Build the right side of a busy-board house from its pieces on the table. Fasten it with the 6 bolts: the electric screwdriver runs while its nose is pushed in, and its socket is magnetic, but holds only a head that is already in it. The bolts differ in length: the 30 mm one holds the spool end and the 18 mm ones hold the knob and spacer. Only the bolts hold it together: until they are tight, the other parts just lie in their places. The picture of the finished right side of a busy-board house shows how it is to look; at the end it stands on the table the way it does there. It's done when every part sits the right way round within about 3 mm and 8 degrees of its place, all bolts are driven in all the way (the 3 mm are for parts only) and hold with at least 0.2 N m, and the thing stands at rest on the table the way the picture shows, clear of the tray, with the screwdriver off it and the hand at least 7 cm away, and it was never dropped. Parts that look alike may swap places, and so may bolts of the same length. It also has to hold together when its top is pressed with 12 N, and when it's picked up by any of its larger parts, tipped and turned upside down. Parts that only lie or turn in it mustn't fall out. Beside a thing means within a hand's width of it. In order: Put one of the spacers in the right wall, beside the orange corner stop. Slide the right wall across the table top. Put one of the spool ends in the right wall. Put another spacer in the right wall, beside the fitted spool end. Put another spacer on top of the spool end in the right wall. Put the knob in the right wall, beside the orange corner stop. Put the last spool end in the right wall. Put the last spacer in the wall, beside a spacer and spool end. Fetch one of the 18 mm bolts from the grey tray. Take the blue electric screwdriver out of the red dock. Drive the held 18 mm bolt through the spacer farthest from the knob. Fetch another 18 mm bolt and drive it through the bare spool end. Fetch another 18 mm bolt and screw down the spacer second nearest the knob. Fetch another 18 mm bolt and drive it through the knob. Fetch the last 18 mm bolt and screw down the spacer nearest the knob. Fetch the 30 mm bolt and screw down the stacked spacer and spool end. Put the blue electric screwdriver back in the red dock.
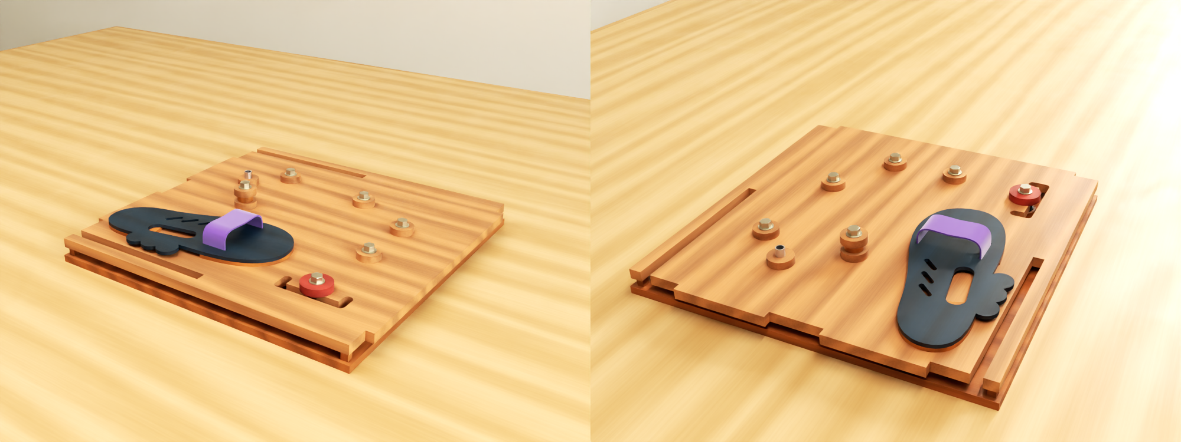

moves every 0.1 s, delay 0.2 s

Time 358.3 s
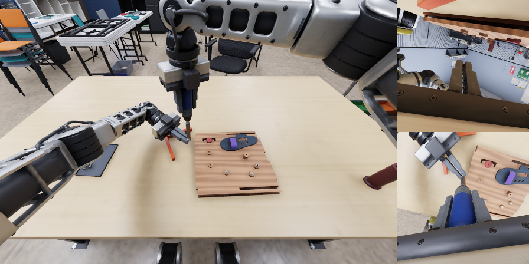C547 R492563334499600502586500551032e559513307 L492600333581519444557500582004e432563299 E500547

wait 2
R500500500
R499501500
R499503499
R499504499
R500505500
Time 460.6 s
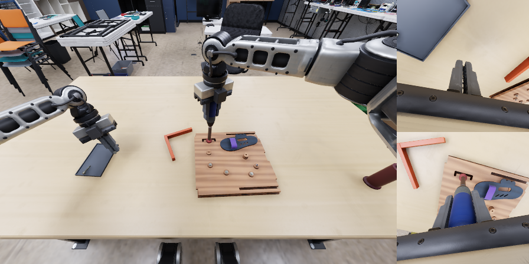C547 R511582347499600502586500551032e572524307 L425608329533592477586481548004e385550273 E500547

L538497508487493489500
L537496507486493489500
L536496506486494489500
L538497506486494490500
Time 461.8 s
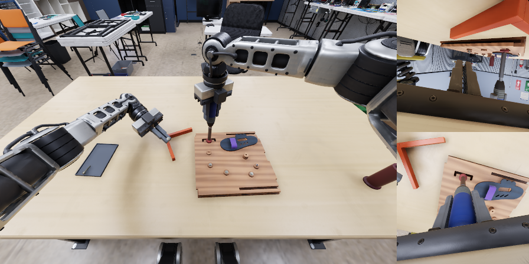C547 R511583347499600502586500551032e572525307 L474603337576539448560490579004e423563297 E500547

R500505500 L532498492491499495500
L523499492495499498500
R500506500 L510500495
hold
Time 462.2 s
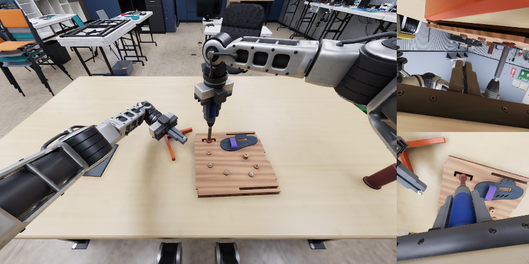C547 R511583347499600502586500551032e572525307 L490602334580520444557499582004e436565298 E500547

hold
hold
hold
hold
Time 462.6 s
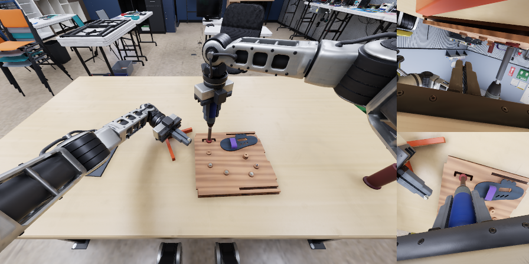C547 R511583347499600502586500551032e572525307 L492602333581519445556500583004e435567297 E500547

Re500499500
hold
R500505500
hold
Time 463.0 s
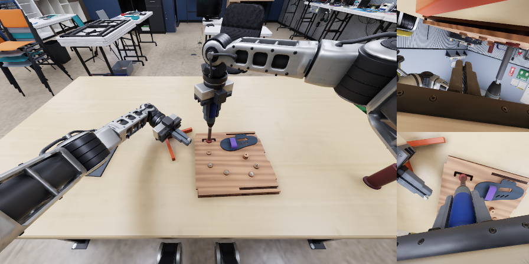C547 R511583347499600502586500551032e572524307 L492602333581519445557500582004e434567297 E500547

hold
hold
hold
R500505499
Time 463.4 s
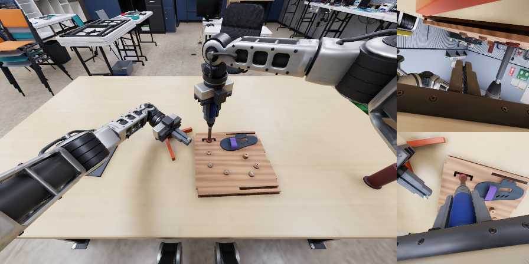C547 R511583347499600502586500551032e572524307 L492601333581519445557500582004e434567297 E500547

hold
hold
L501500500
hold
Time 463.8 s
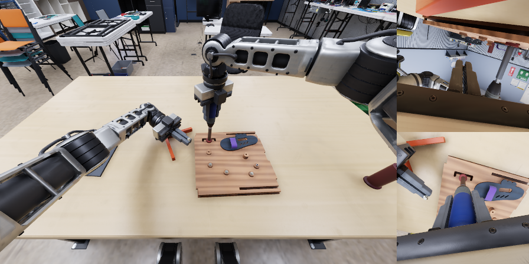C547 R511583347499600502586500552032e572524307 L492602333581519445557500582004e434567297 E500547

hold
hold
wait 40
R500502499
R499486498
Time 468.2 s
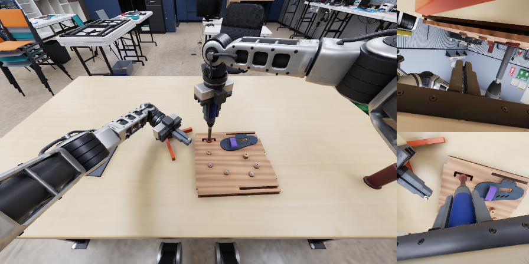C547 R511583347499600502586500551032e572524307 L492601333581519445557500582004e434567297 E500547

R497468495
R487455487
R476454480
R467461474
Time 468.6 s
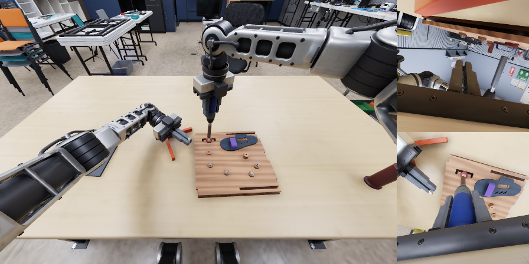C547 R510574346499600502586500550032e572521306 L492601333581519444557500582004e434567297 E500547

R465469472
R470482477
R479494485
R489501493
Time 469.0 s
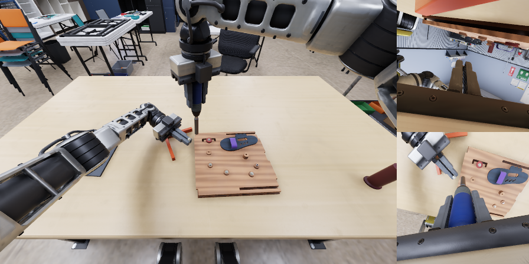C547 R497559335499600502586500551032e565512306 L492601333581519444557500582004e434567297 E500547

R496501497
hold
hold
hold
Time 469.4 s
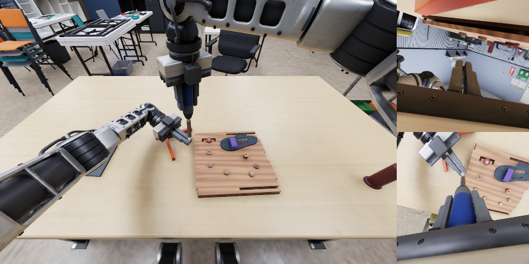C547 R493559332499600502586500551032e561511306 L492601333581519445557500582004e434567297 E500547

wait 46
R500501501
R499506504
R499510506
R500509504
R500505501
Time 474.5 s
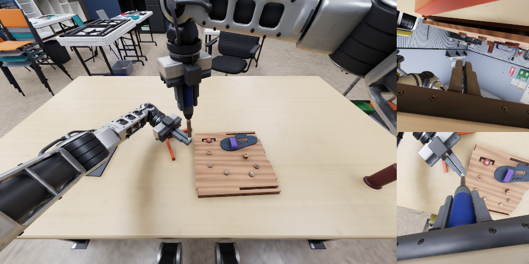C547 R492561333499600502586500551032e560512306 L492601333581519445557500582004e434567297 E500547

R500502500
hold
hold
hold
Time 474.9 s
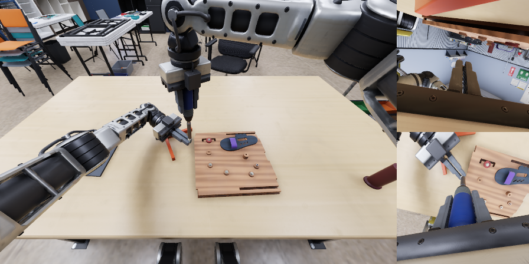C547 R492564334499600502586500551032e560513307 L492601333581519445557500582004e434567297 E500547

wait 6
R499500499
R498501499
R498503499
R500504499
R500506499
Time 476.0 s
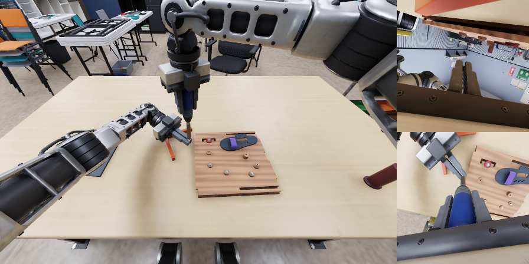C547 R492564333499600502586500551032e560513307 L492602333581519445557500582004e434567297 E500547

R500507499
R499506499
hold
hold
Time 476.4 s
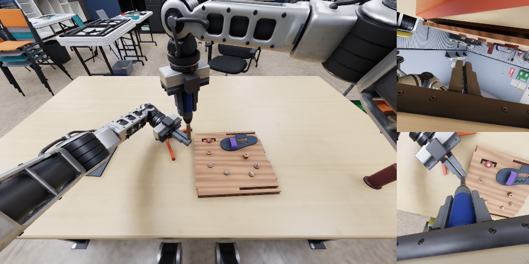C547 R492566333499600502586500551032e560514307 L492602333581520445557500582003e434567297 E500547

hold
R500503499 L500497501499500499500
hold
L500498500
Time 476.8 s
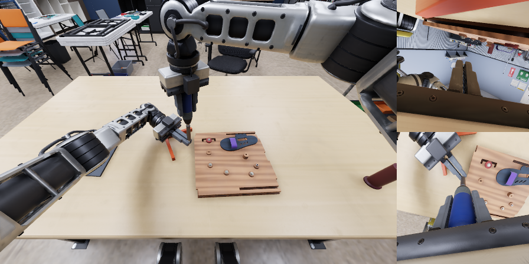C547 R492566333499600502586500551032e560514307 L492602333581520444557500582003e434567297 E500547

L500499500500500499500
hold
hold
L500499500
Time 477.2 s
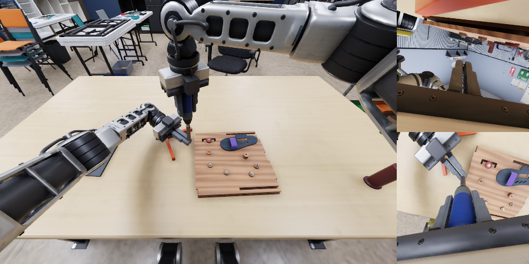C547 R492566333499600503586500551032e560514307 L492602333581519444557500582004e435567297 E500547

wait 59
L500499500499500499514
R500500499 L500499500499500499511
hold
R499497500
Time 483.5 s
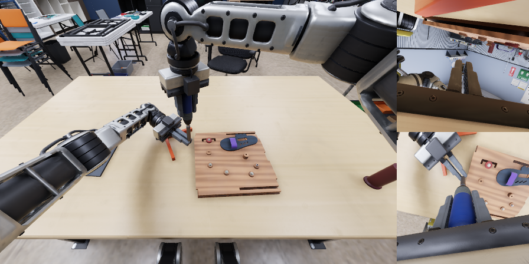C547 R492567333499600502586500551032e560515307 L492601333581519444557500582018e435567297 E500547

hold
hold
R500497500 L498500501
R501489500 L490499507501500501500
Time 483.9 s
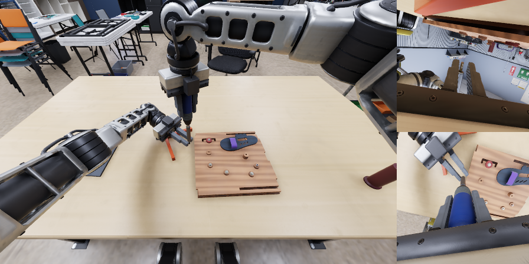C547 R492567333499600502586500551032e560515307 L492601333581518444557500582015e436567297 E500547

R505482500 L480496512502500501500e520479512
R518488498 L467495513507501504500
R530501496 L457495512513502507500
R533513496 L454498507517503508500
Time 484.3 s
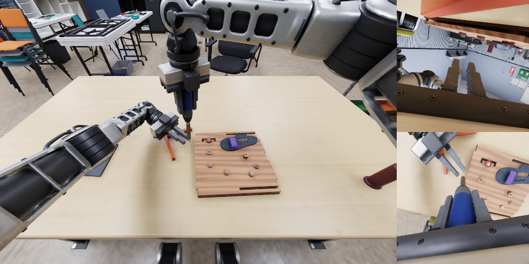C547 R492563333499600502586500551032e560513307 L488601336581519444557499582015e440563300 E500547

R528519496 L459500501518504509500
R524522497 L460502497518505510500
R518521498 L455502496520506511500
R511518499 L449503495523508512500
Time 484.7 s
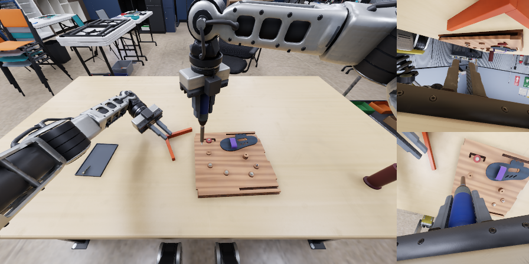C547 R505567331499600502586500551032e573515305 L470600339575541448561488578015e423560298 E500547

R504509499 L445503491523509513500
L445504488522510514500
R500499500 L446505486521511514500e458483469
L447505485521512515500
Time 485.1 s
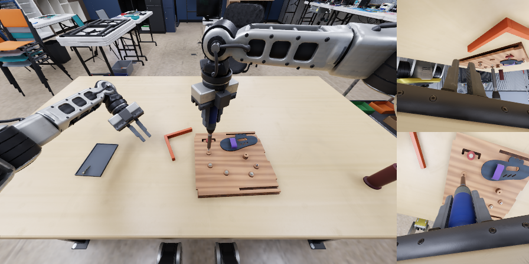C547 R510575331499600502586500551032e578519304 L449601336560568458572477565015e402555289 E500547

L446504484520513516500
L446505483519513516500
L445506483517513517500
L446508484516513517500
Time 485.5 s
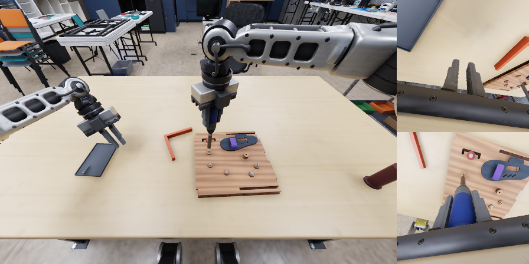C547 R510574331499600502586500551032e578519304 L426603330536590475587477544015e386548275 E500547

L448509485514513517500
L453510486511511515500
L466510489507507509500
L480509492503503504500
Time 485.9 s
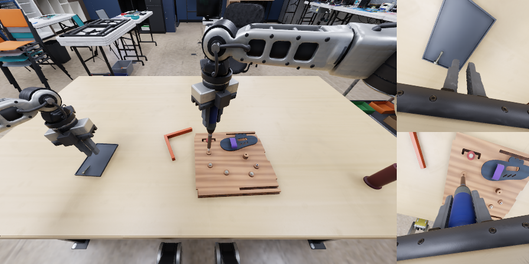C547 R510574331499600502586500551032e578519304 L403607323509599494597492522015e376542258 E500547

L491505496
hold
hold
hold
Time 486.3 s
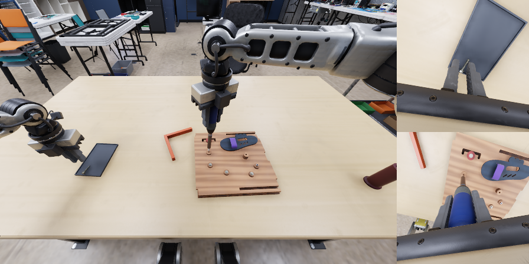C547 R510574331499600502586500551032e578519304 L393610319500600500599500515015e373539252 E500547

hold
hold
hold
hold
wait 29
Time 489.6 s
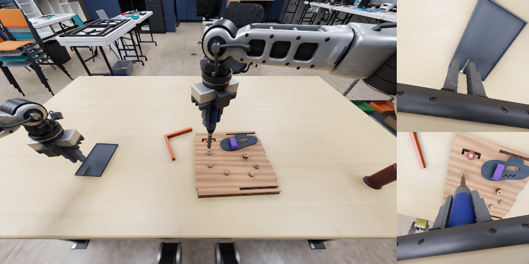C547 R510574331499600502586500551032e578519304 L393610319500600500599500516015e373539252 E500547

hold
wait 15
R500500500 L500497500
R501501501 L501490501500499500500
R502503501 L503481502500497500540
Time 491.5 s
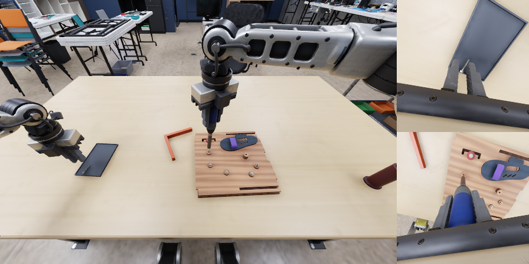C547 R510574331499600502586500551032e578519304 L393610319500600500599500516015e373539252 E500547

R502504502 L508473503500492500540
R501504501 L513470504500487500540
R500503500 L518472506500486500540
R500502500 L519479507500487500540
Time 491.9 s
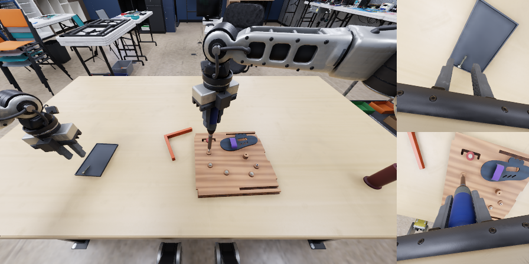C547 R511576332499600502586500551032e578520304 L394603320501600500598500521047e373538252 E500547

L516491505500490500525
L510502502500494500500
L504504500
hold
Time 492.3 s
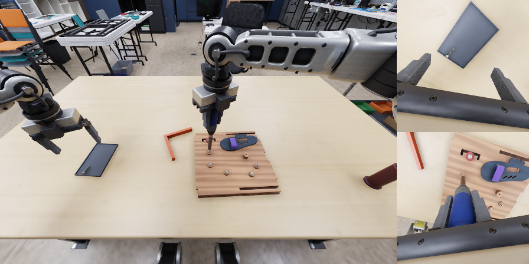C547 R511577332499600502586500551032e578520304 L402594323500600500592500539110e374538256 E500547

hold
hold
hold
hold
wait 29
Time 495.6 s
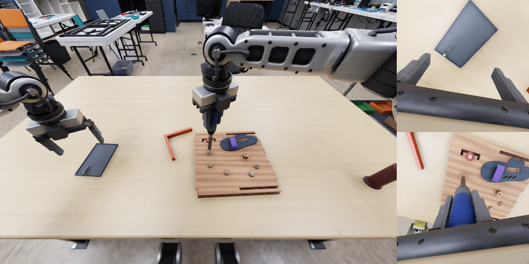C547 R511577332499600502586500551032e578520304 L403595323500600500591500541110e375539256 E500547

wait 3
L499501498500502500500
R500500500 L496504495500505500500
R499501500 L492507492500509500460
R499502500 L490510489500515500460
R500502500 L489512489500518500460
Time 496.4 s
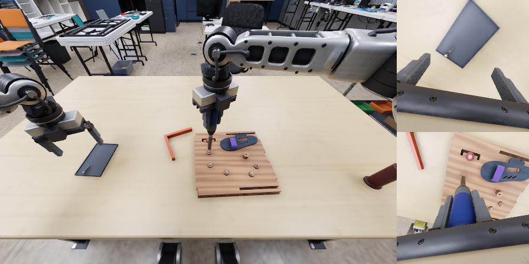C547 R511577332499600502586500551032e578520304 L402596321500600500593500536109e374538255 E500547

L490515490500519500460
R500501499 L492517493500520500460
L494519494500520500486
R500500500 L495519496500517500500
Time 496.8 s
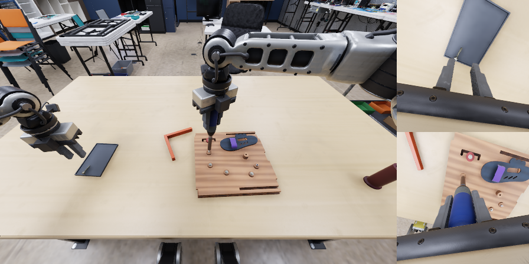C547 R511578332499600502586500551032e578521305 L397602317501600500599499510017e373537250 E500547

L497516496500512500500
L499511497500508500500
hold
L500501500
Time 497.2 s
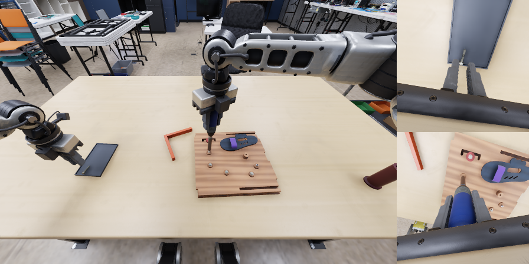C547 R511579332499600502586500551032e578521305 L396609315501600500599499488015e373538249 E500547

hold
L500500500
hold
hold
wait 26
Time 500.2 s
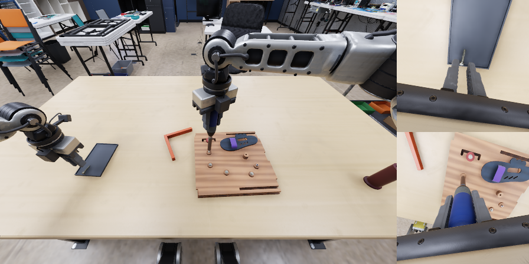C547 R511579332499600502586500551032e578521305 L396610315501600500599499486015e372538249 E500547

hold
hold
hold
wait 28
R500500499 L500504500
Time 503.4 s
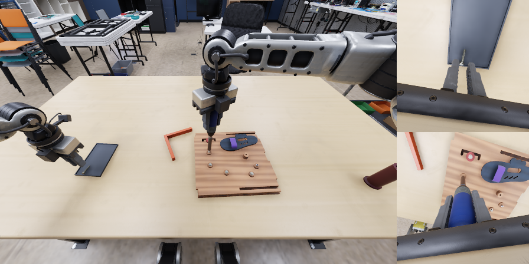C547 R511579332499600502586500551032e578521305 L396610315501600500599499486015e372538249 E500547

R500501498 L501513500
R500503499 L501520500
R501504500 L500520501
R501504500 L500516501
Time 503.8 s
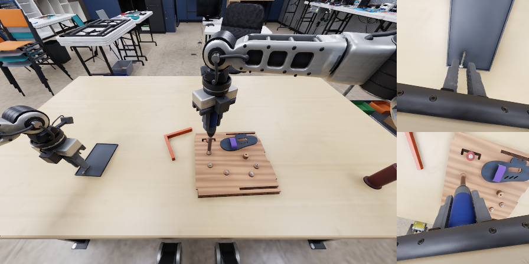C547 R511579331499600502586500551032e578521305 L396614315501600500599499486015e373539249 E500547

R500504499 L501512500
R500503499 L501508499
L500504500
R500502500
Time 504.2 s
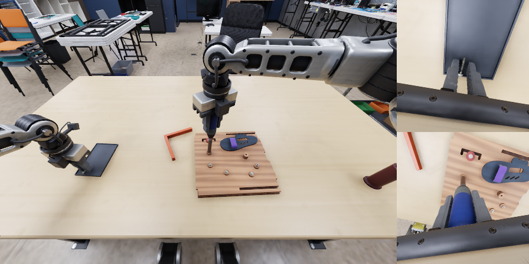C547 R511581331499600502586500551032e579522305 L396620315501600500599499486015e373541251 E500547

hold
L500501500500500500485
hold
hold
L500501500
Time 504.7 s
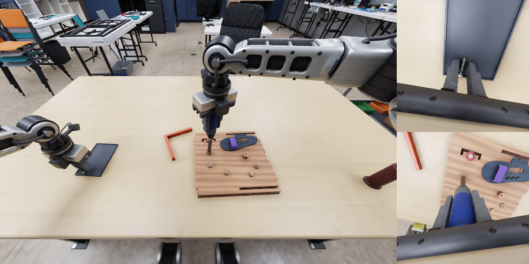C547 R511581331499600502586500551032e579522305 L396620315500600500599500486004e373542251 E500547

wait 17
R500501500
R500499500
R499498500
hold
hold
R499500500
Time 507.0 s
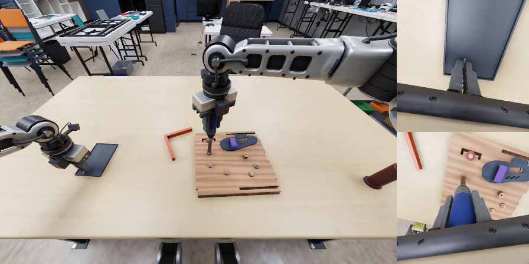C547 R510581331499600502586500551032e578522305 L396620315500600500599500486004e373542251 E500547

hold
R499501500
R500501500
hold
hold
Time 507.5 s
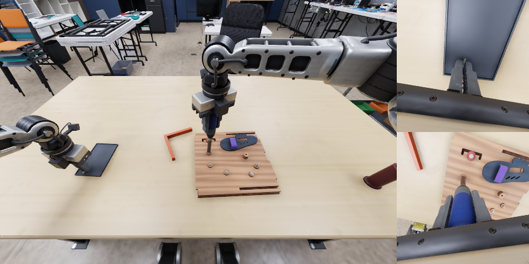C547 R510581331499600502586500551032e578522305 L396620315500600500599500486004e373542251 E500547

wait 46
R500500500
R500499500
hold
hold
R500499501
R501500501
Re500496500
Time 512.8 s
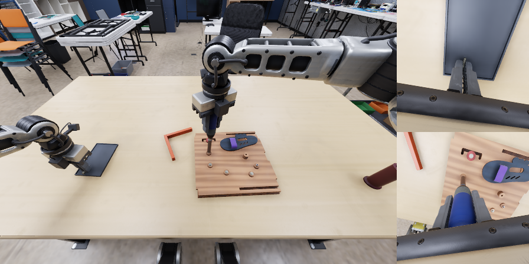C547 R510581331499600502586500551032e578522305 L396620315500600500599500486004e373542251 E500547

R500501500
R500501499500500499500
hold
hold
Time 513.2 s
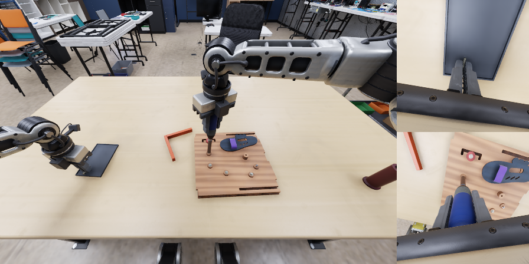C547 R511582331498600502586500551032e579522305 L396621315500600500599500486004e374542251 E500547

hold
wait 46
R500501500 L501497500
R500503500 L503487501
R500505500 L508479504499498498500
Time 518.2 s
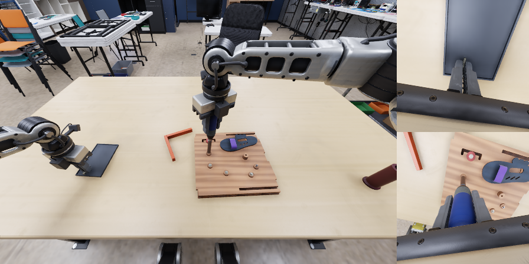C547 R510582331499600502586500551032e579522305 L396621315500600500599500486004e374542251 E500547

R500506500 L519480509497494493500
R500506501 L528485512495490490500
L530490512493488489500
R500505501 L530493510492488488500
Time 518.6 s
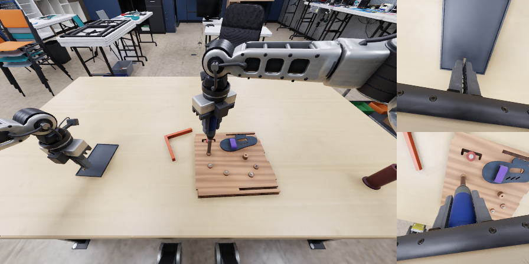C547 R510583331499600502586500551032e578522305 L400615317505600498599495490004e374541252 E500547

L530495509492488488500
L530495509492488488500e507505517
R501505500 L530495509491488488500
L529494509491488489500
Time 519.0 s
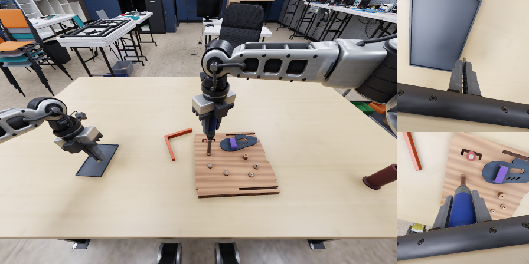C547 R510583332499600502586500551032e578523305 L413611321523597490597478509004e377545260 E500547

L529494509490488489500
L530495509489489489500
L530496509489489490500
L530496508489489490500
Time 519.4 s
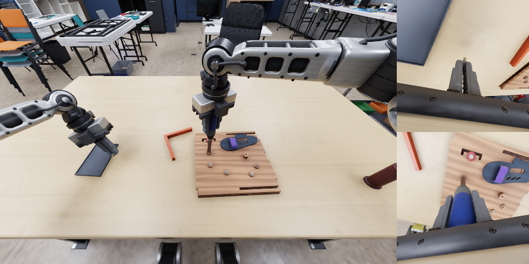C547 R510582331499600502586500551032e578522305 L426607325541590483589465530004e381547267 E500547

R501505500 L530497508488490490500
L530497508487491490500
L530497508487491490500
R500504501 L529497508487491491500
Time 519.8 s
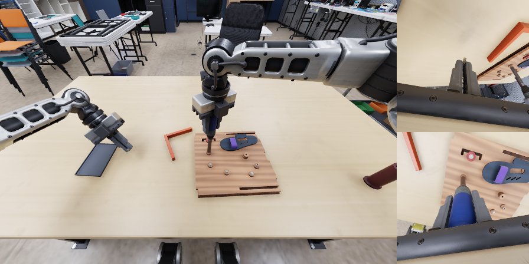C547 R510582332499600502586500551032e578522305 L439606329557579476577459550004e386551274 E500547

R500504500 L529497507486491491500
L529497506486491491500
R500505500 L530497506486492491500
L531497506485493492500
